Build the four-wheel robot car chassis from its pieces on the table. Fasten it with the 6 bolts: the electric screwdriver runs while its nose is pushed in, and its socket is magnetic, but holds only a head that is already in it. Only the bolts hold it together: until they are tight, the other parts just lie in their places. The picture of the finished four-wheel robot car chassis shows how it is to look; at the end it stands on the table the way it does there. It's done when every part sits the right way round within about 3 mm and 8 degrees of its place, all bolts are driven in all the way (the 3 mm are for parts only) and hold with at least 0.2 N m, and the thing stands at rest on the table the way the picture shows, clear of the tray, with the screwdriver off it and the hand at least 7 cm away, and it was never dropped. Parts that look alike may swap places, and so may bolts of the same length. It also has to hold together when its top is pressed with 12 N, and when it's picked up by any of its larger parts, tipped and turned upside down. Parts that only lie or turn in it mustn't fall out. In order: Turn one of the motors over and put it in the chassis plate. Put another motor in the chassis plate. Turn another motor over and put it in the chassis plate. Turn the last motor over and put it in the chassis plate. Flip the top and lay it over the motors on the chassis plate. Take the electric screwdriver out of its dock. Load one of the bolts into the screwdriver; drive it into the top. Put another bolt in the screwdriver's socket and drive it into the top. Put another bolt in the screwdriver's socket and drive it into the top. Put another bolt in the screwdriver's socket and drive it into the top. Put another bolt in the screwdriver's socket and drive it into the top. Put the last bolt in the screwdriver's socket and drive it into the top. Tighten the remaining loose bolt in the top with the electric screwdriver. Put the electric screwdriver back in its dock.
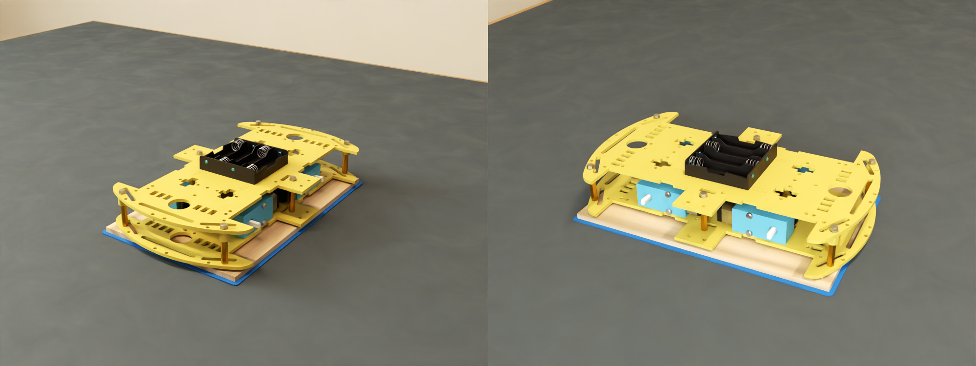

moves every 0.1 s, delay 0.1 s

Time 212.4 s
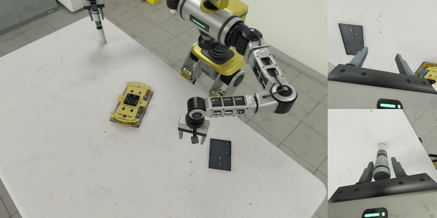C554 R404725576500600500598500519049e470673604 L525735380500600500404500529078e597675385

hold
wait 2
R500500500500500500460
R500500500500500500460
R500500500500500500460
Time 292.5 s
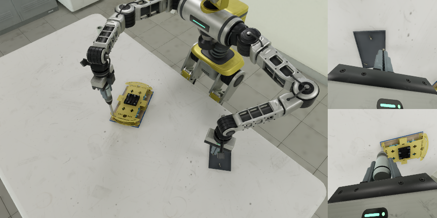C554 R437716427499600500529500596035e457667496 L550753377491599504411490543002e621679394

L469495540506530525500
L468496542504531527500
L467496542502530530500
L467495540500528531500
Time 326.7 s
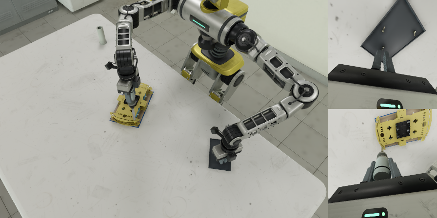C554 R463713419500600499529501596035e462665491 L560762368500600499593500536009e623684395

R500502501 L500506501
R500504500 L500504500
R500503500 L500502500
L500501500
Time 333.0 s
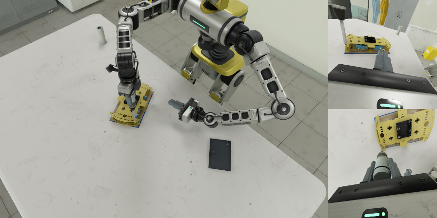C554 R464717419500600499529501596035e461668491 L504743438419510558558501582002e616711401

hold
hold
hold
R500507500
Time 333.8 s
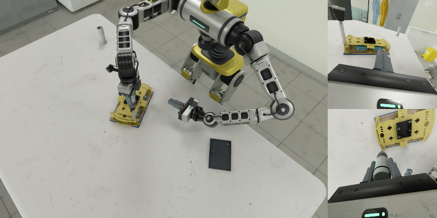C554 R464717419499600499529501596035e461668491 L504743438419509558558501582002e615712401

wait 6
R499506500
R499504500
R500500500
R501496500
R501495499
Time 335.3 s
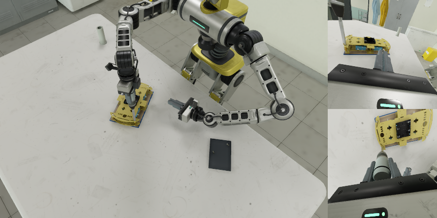C554 R464714419500600499529501596035e462666491 L504743438419509558558501582002e615712401

R500499500
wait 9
R500498500
R500495500
R502491500
R506487502
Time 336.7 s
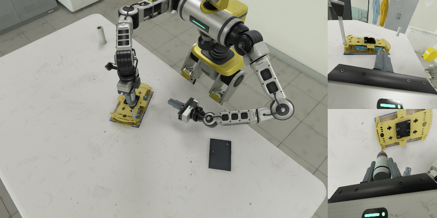C554 R463713419500600500529500596035e462666491 L504743438419509558558501582002e615712401

R511483505
R520480510
R529479515
R537481519
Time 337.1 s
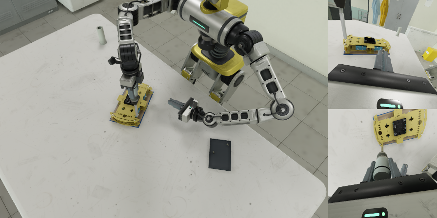C554 R469707421500600499529501596035e461662492 L504743438419509558558501582002e615712401

R542484522501500500500
R544486524
R543487523
R539490521
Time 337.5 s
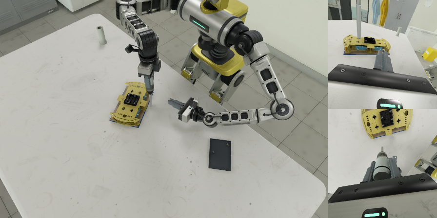C554 R486700430499600500529500596035e459658495 L504743438419509558558501582002e615712401

R535493519
R527496514
R518497509
R508499504
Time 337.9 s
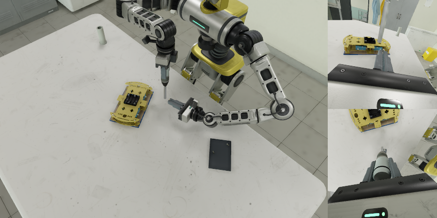C554 R501697438499600500530500596035e460656495 L504743438419509558558501582002e615712401

R502499501
hold
R500499500
hold
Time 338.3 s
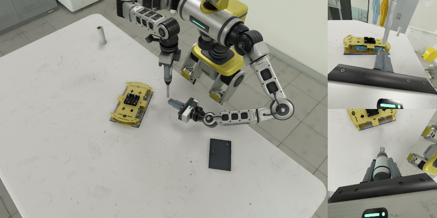C554 R503697438500600500529500596035e461656495 L504743438419509558558501582002e615712401

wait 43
R503502499
R506505498
R506507498
R503505500
R500505500
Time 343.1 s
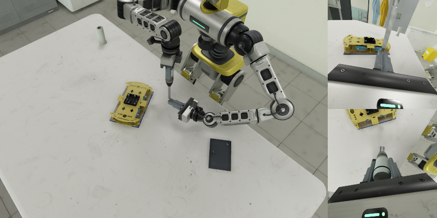C554 R505699438500600500529500596035e461657494 L504743438419509558558501582002e615712401

R499506500
R500507500
R500508500 L499497500501500501507
R500507501 L499497500501500501500
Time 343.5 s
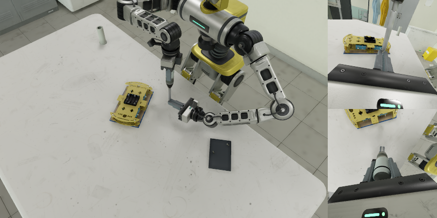C554 R505701438500600500529500596035e461658494 L504744438419510557558500582002e615712401

hold
hold
R501503500
hold
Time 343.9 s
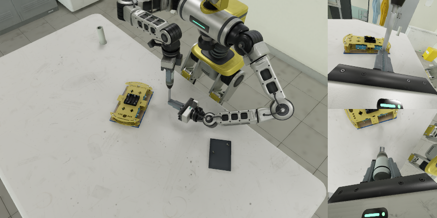C554 R505702438500600500529501596035e461658494 L504744438419510557558500582003e615712401

R502503500
hold
R501502501 L500497500
R500499501
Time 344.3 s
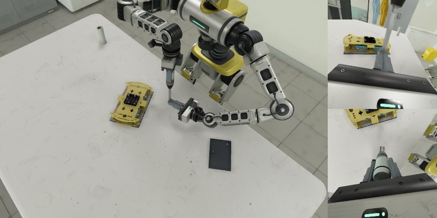C554 R505702438499600499529501596034e461658494 L504744438419509558558500581003e615712401

R500499500 L500500500500500500500
hold
hold
hold
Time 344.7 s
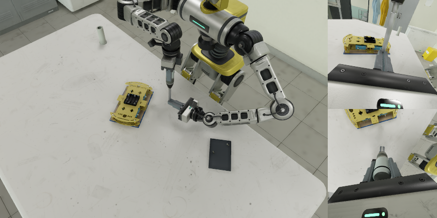C554 R505701438500600500530500596035e461658494 L504744438419510557558500582002e615712401

hold
L500499500
L500499500500500500514
R500500500 L500499500500500500508
hold
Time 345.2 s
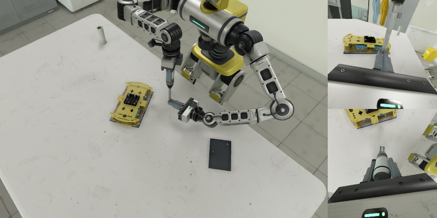C554 R505702438500600500530500596034e461658494 L504743438419510558558500582011e615712401

R500499500 L500501499500500500497
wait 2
R500498501
R500495501
R500491501
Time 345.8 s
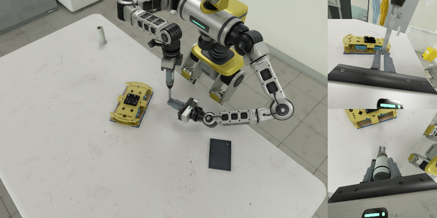C554 R505701438500600500530501596035e461658494 L504743438419510558558500581010e615712401

R500487501 L501501500
R500487501 L501501500500500500504
R500492501
hold
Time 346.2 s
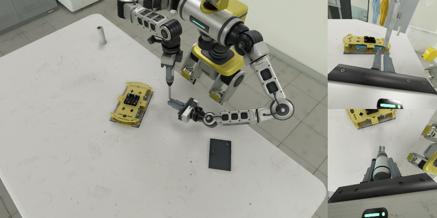C554 R505697438500600500529500596035e461656494 L504744438419510558558500582009e615712401

R499499500
hold
hold
hold
hold
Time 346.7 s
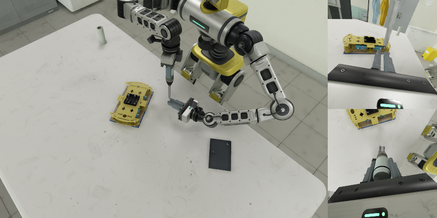C554 R505697438500600500529500596035e461656494 L504744438419510558558500582009e615712401

hold
hold
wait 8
R499499501
R493500502 L503499497
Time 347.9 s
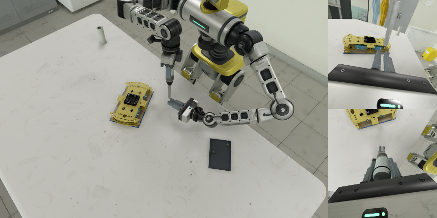C554 R505697438500600500529500596035e461656494 L504744438419510558558500582009e615712401

R485502503 L507499494501499498500
R475504505 L512500489503497493500
R467505508 L517502485506495486500
R459505510 L520503479510493478500
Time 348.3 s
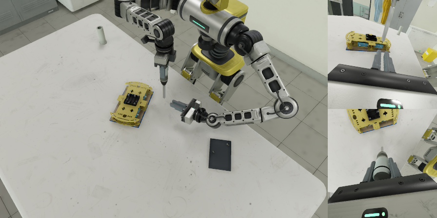C554 R497699440500600500529500596035e458657498 L508744434418514556555494583009e618708400

R456504510 L521505476513491472500
R458504509 L520506477514490470500
R461504509 L518507479513490470500
R463503509 L518507480513488471500
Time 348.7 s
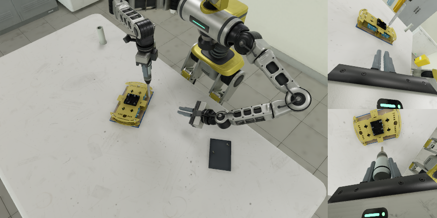C554 R477701445500600500529500596035e449661510 L517746424423542549530456585009e623689396

R464502509 L520505480513486471500
R464503509 L522504479512484471500
R462505509 L521504478511481471500
R461506510 L520505478510478471500
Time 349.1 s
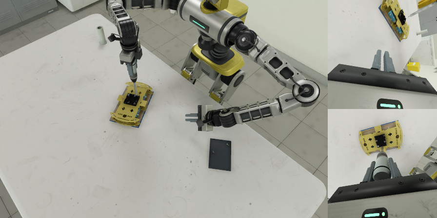C554 R463703449500600500529500596035e446663516 L525748416434562542494439579009e625683396

R463507510 L521505476509475471500
R467509509 L522505473508472469500
R476511507 L524506472507469469500
R484513504500500501500 L525505472504467471500
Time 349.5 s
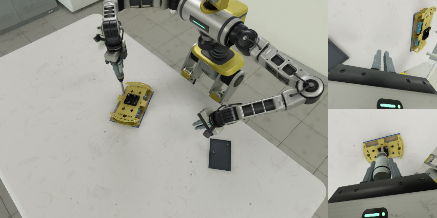C554 R448707453500600500530500596035e443665523 L534750405453583529440446559009e627679397

R493511502 L526504472501465473500
R498508500 L526504472498464475500
R501504500 L525506473497465477500
L523508475496467479500
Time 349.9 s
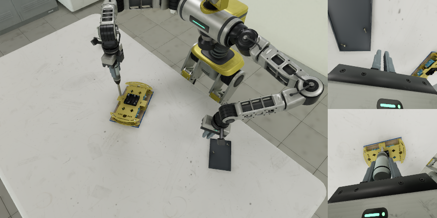C554 R445712454499600500529500596035e442668525 L546752391481598508403480511009e625680396

L518511481497473483500
L513514487497481488500
L508514493498489492500
L503513498500495496500
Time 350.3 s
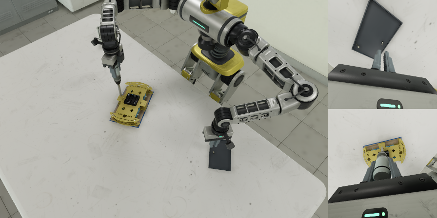C554 R445712454499600500529500596035e442668525 L552757385498600501401498483009e622682394

L500509500
hold
hold
hold
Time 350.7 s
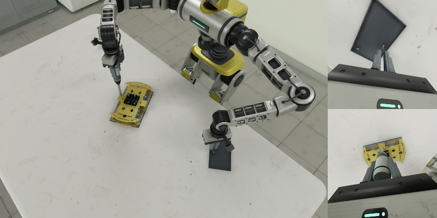C554 R445712454499600500529500596035e442668525 L552760384500600501402500480009e620684393

hold
hold
hold
hold
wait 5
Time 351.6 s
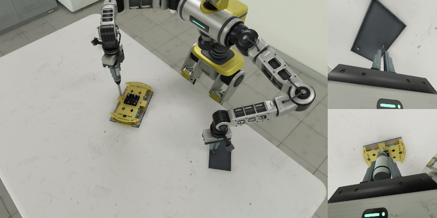C554 R445712454499600500529500596035e442668525 L552760385500600501402500480009e620684394

hold
hold
hold
hold
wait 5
